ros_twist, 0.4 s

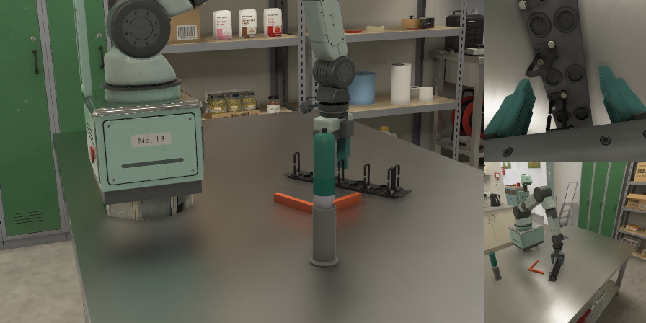R 433 -15 38, 0 1 -100, 85 53 0, 74. Camera -203 -1332 449, 29 92 -26, 95 -31 -3

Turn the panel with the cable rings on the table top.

twist: {linear: {x: -0.006, y: -0.001, z: -0.051}, angular: {x: 0.00, y: 0.00, z: 0.00}}
gripper: {position: 0.074}
